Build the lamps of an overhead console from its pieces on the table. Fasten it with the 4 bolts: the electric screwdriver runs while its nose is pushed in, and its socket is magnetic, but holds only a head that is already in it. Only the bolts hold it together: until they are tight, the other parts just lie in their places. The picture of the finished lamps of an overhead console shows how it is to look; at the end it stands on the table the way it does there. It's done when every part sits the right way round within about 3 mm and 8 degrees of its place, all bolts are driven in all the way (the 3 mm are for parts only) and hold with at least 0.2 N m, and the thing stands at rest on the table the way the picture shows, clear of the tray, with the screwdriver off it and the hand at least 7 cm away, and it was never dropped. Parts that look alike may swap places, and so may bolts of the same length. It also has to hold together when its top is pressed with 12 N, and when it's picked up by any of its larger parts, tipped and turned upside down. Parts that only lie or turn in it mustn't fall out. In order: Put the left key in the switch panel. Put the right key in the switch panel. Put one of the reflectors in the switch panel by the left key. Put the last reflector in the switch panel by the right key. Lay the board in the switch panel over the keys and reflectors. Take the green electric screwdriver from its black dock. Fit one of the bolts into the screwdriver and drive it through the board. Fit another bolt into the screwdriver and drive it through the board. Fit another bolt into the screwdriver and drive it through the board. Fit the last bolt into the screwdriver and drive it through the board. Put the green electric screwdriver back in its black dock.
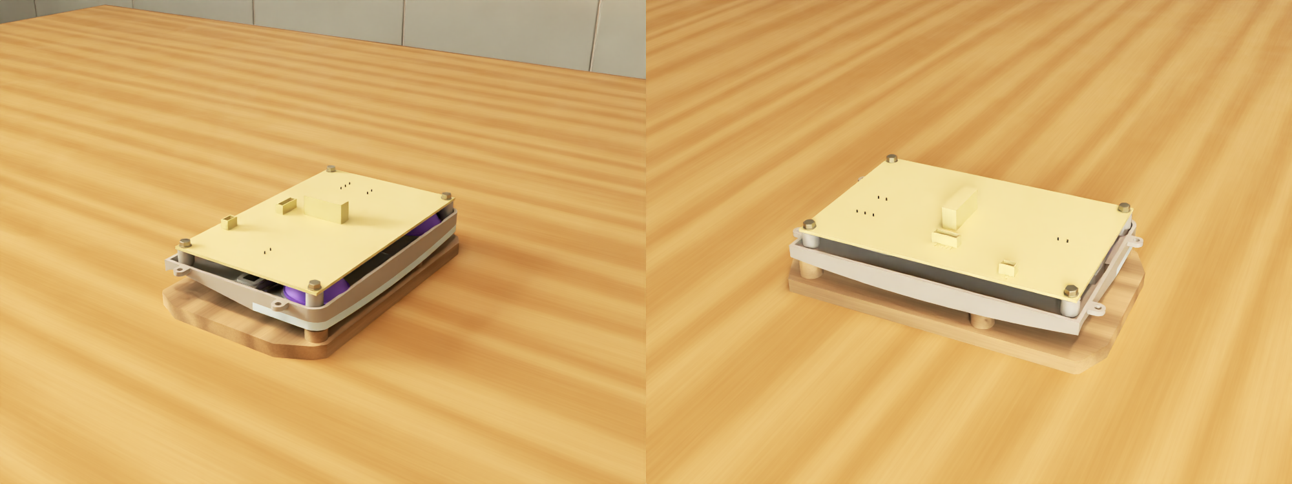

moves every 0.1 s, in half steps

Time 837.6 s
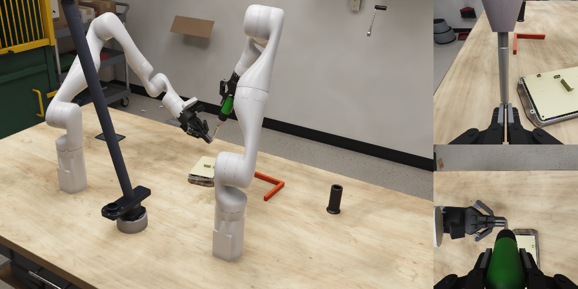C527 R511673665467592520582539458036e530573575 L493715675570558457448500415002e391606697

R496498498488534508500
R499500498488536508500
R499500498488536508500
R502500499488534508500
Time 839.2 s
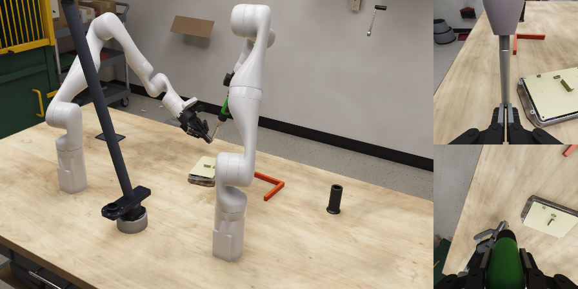C527 R510674665468593519497519402036e521573577 L493715675570558457448500415002e391606697

hold
R497500499500502500500
R499500498500500500500
R501500502503488498500
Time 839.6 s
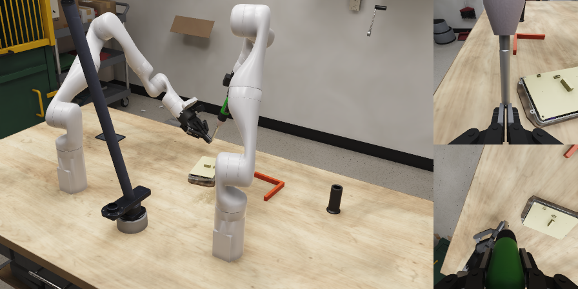C527 R510674665468593519501520402036e521573577 L493715675570558457448500415002e390606698

R501500502503488498500
R500500500500500500500
R497500499498506501500
hold
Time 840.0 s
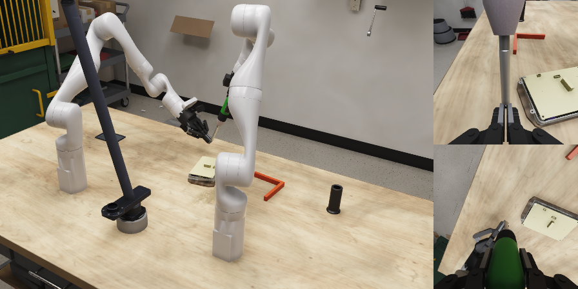C527 R510674665468593519502521402036e521573577 L493715675570558457448500415002e391606697

hold
hold
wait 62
L500498500500500500508
L500500500
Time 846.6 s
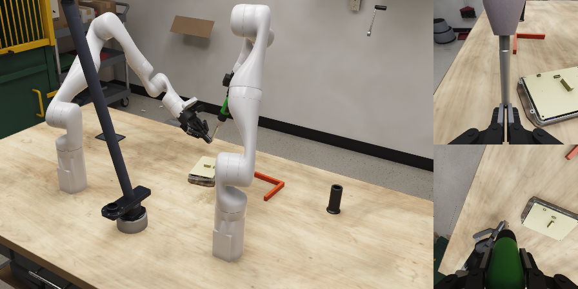C527 R510674665468593519502521402036e521573577 L493715675569558457447500415013e391606697

hold
L498504501500500500500
hold
hold
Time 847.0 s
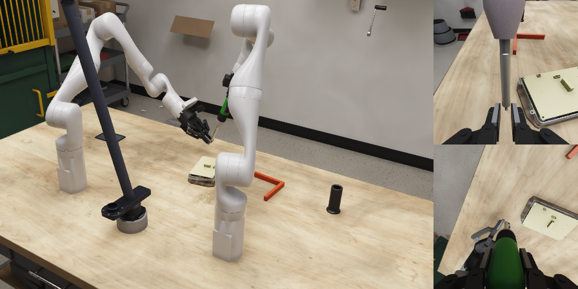C527 R510674665468593519502520402036e521573577 L493715675570558457447500415014e391606697

hold
hold
R502494499
R501490494
R500486493502498499500 L498498501
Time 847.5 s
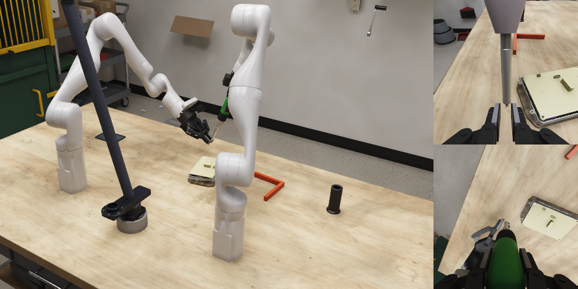C527 R510673664468593519502521402036e521573576 L493715675570558457447500415014e391606698

R494486483501490494500 L495494503
R483484470502482489500 L489492505
R466484453505470485500 L484490501500502500500
R454486442504460481500 L480490494501504502500
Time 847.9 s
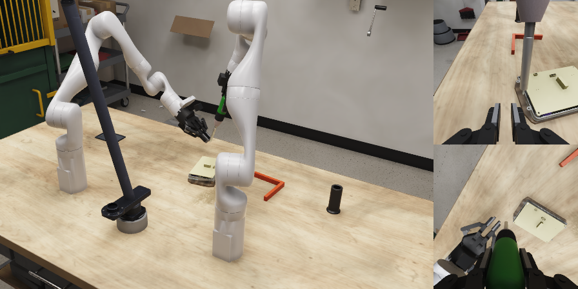C527 R505670657474595516521522405036e518569570 L490713675569558457447500416014e389605697

R439496430501452476500 L478492481502508503500
R428500425500448474500 L477498460503512505500e510476479
R424504421498444475500 L480504435506516506500
R425504422497442476500 L482510416507520507500
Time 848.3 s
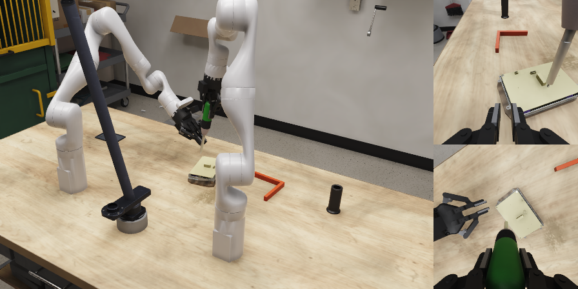C527 R492671642486599509555516418036e510565561 L486713667564561453440501420014e390600693

R432506427494448480500 L486518411505520508500
R440512436494454483500 L490522417504518507500
R455520451494464487500 L495522429505516504500
R466520469496474490500 L500522441503512505500
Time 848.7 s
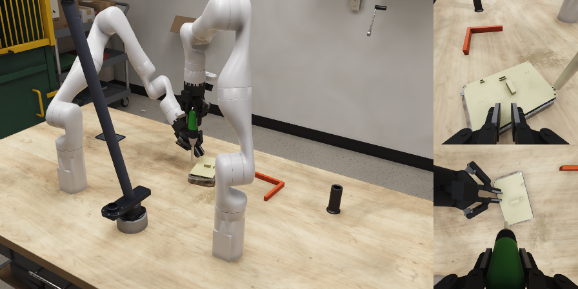C527 R478674628498600503583503444036e505564557 L484718648553566447429501430014e397599690

R482518483497486495500 L503520460502508503500
R490518492497494499500 L506518475
R496512498 L504512488500502500500
R499506498 L503506493
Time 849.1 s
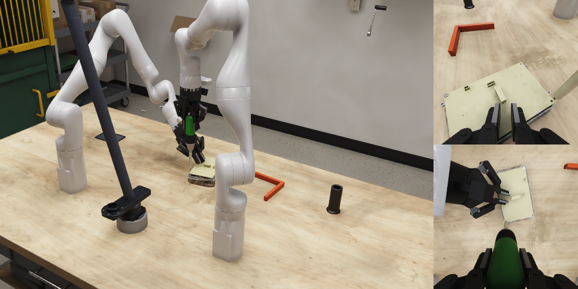C527 R476678626500600501585501447036e504564559 L485721643551567446427501432014e401601691

hold
R501498502
hold
hold
hold
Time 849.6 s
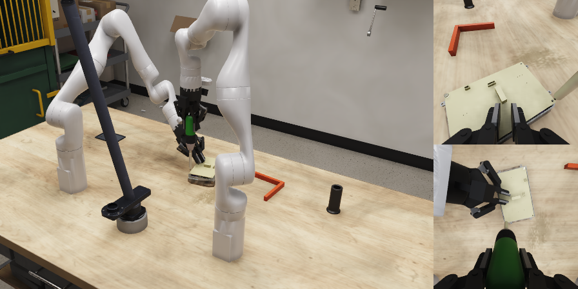C527 R476678626499600501585501447036e504564559 L485721643551567446427501432014e401602691

hold
L500500500
R500498500500498500500
hold
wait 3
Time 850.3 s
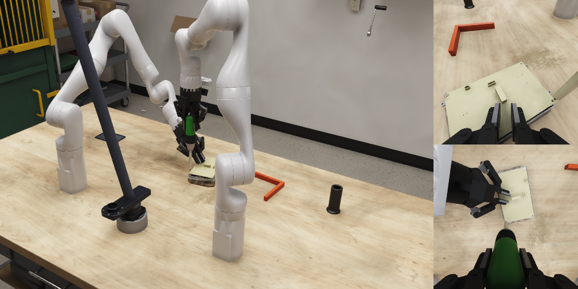C527 R476678626499600501585501448036e504564559 L485721643551567446427501432014e401602691

hold
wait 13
R499500498
R499502498
R498504497
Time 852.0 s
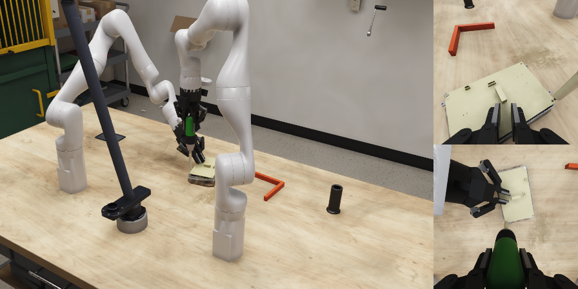C527 R476679626499600501585501448036e504564559 L485721643551567446427501432014e401602691

R499504498
R501504497
R502504499
R500504500
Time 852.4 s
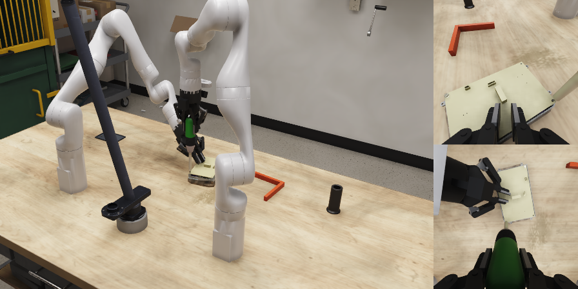C527 R476680626499600501585501448036e504564560 L485721643551567446427501432014e401602691

R500504500
R500502500
hold
hold
hold
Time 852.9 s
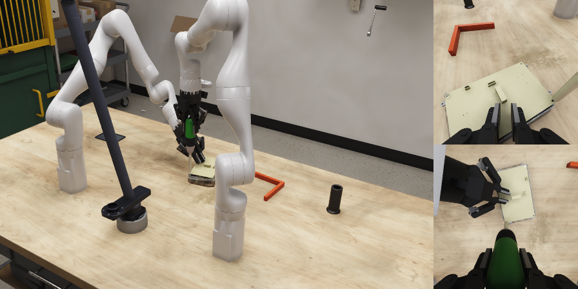C527 R476681626499600501585501448036e504565560 L485721643551567446427501432014e401602691

hold
hold
hold
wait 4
R498500501
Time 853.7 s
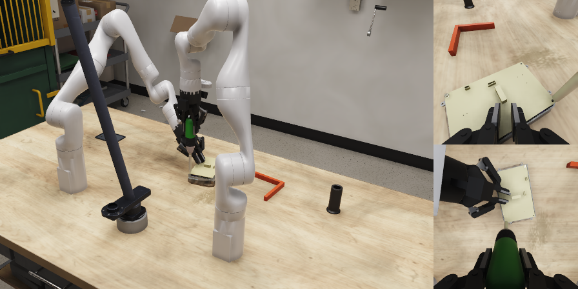C527 R476681626499600501585501448036e504565560 L485721643551567446427501432014e401602691

R497500502
hold
R498500497
hold
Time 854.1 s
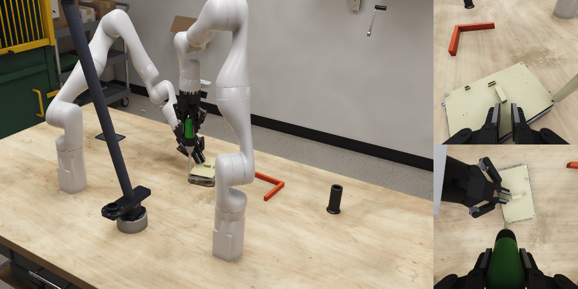C527 R476681626500600501585501448036e503565560 L485721643551567446427501432014e401602691

R501498497
hold
R504498502
hold
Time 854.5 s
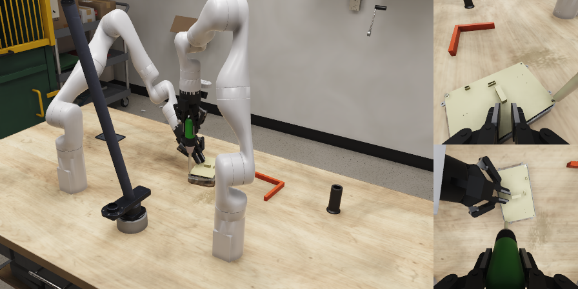C527 R476681626499600501585501448036e504565560 L485721643551567446427501432014e401602691

R502498503
R499498503
R497498502
hold
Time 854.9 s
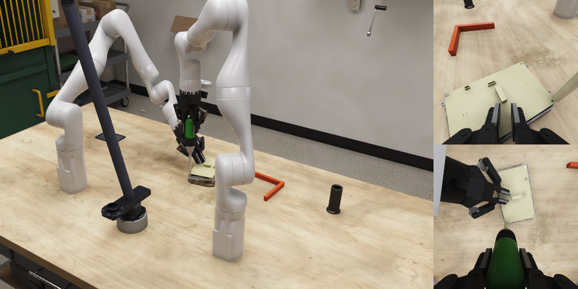C527 R476681626500600501585501448036e503565560 L485721643551567446427501432014e401602691

R499498498
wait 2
R500498500
hold
R502500499
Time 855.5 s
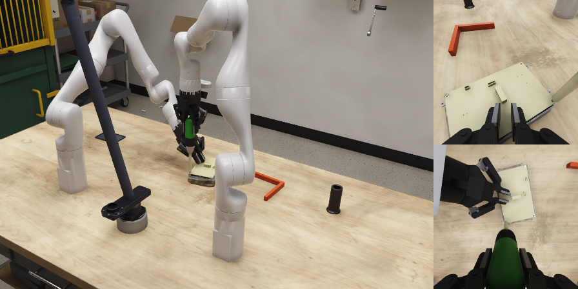C527 R476681626500600501585501448036e503565560 L485721643551567446427501432014e401602691

hold
hold
hold
hold
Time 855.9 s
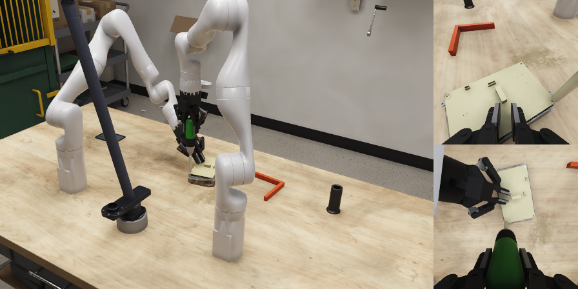C527 R476681626499600501585501448036e503565560 L485721643551567446427501432014e401602691

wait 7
R500500500
R500504500
R500504500
R500504500
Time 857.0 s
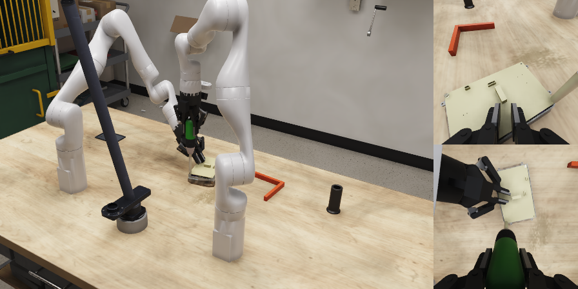C527 R476682626499600501585501448036e503565560 L485721643551567446427501432014e401602691

R501504502 L500502500e507496496
R501506502 L498506501
R502508499 L498508501
R502510499 L498510501
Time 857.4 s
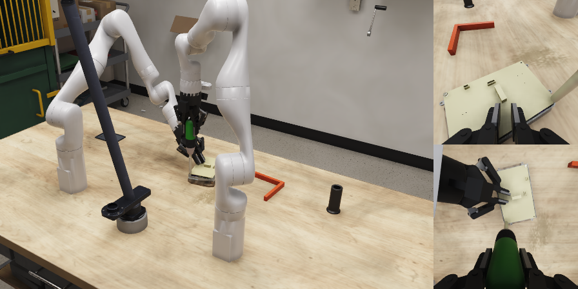C527 R476683626499600501585501448036e503565561 L485722643551567446427501432014e402602691

R502510499
R500512500 L498508501
hold
hold
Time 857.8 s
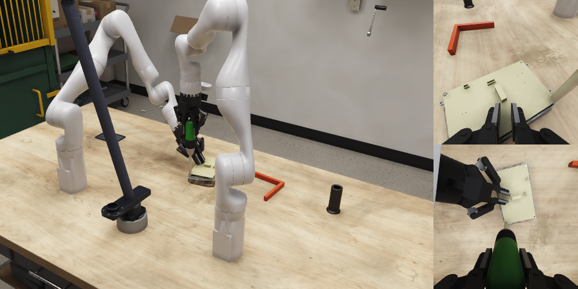C527 R476683626499600501585501448036e503565561 L485722643551566446427501432014e402602691

R500510500
hold
R499512498
hold
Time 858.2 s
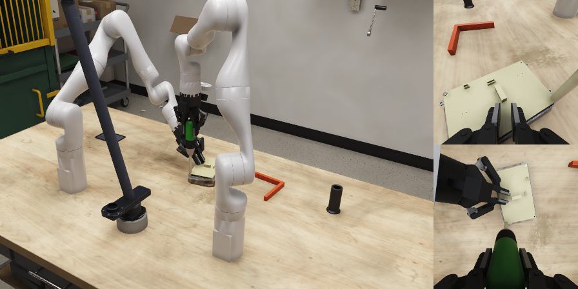C527 R476683626500600501585501448036e503565561 L485722643551566446427501432014e402602691

hold
hold
hold
R500510500
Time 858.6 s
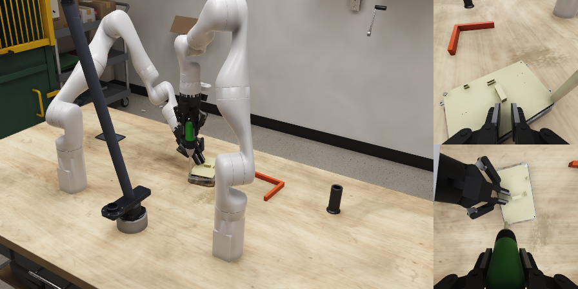C527 R476683626500600501585501448036e503565561 L485722643551566445427501432014e402602691

hold
R500512500
hold
hold
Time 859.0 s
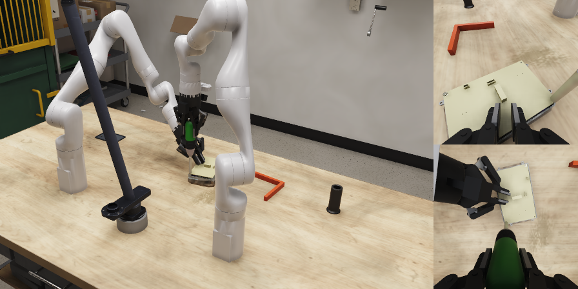C527 R476684626500600501585501448036e503565562 L485722643551566445427501432014e402602691

R501512497
R501514497
hold
hold
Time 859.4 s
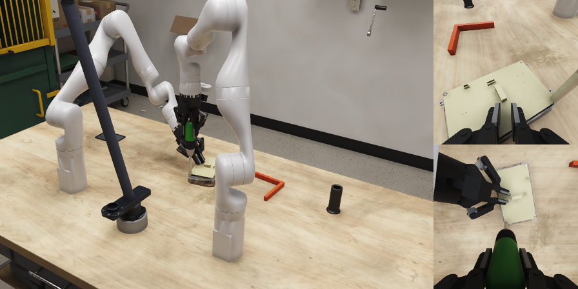C527 R476684626500600501585501448036e503565561 L485722643551566446427501432014e402602691

hold
hold
hold
R502512499
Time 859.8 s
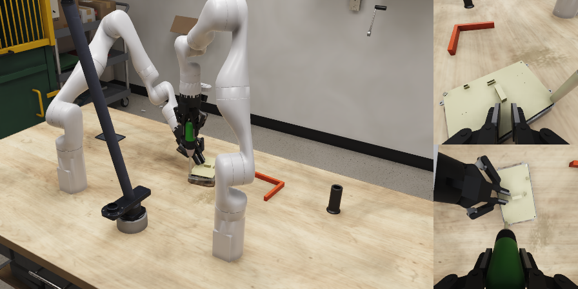C527 R476684626500600501585501448036e503565562 L485722643551566445427501432014e402602691

hold
hold
L498508501
R502514499 L498510501
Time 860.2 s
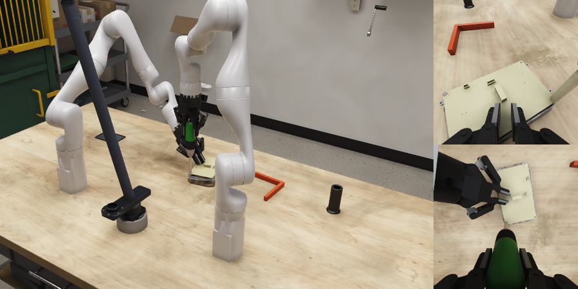C527 R476684626499600501586501449036e503565562 L485722643551566446427501432014e402602691

L498512501
L498514501
R502514499
hold
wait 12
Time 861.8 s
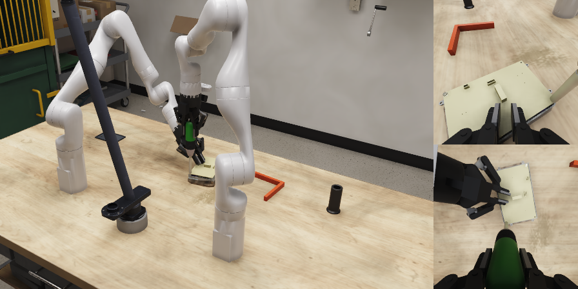C527 R476684626499600501585501448036e503565562 L485722643551566445427501432014e402603691

hold
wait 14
R502512499
R502508499500498500500
R501502497500496500500
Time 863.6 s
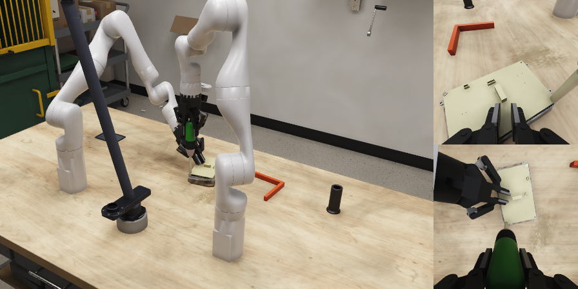C527 R476684626499600501586501449036e503565562 L485722643551566445427501432014e402603691

R501492497500496500500
R501486497500496500500
R501478497500496500500 L499514498
R500466500
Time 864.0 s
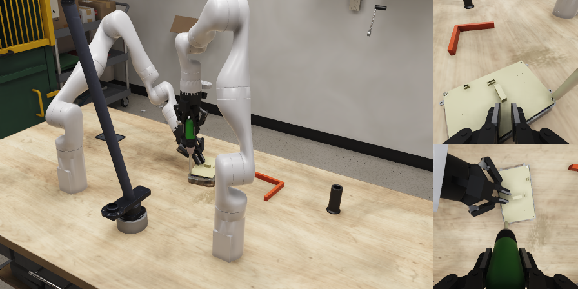C527 R476680625499600502587501451036e504565560 L485722643551566445427501432014e402603691

R499464503 L499512498
R501464502 L499510498
R501462502 L498504501
R501466502 L494492506
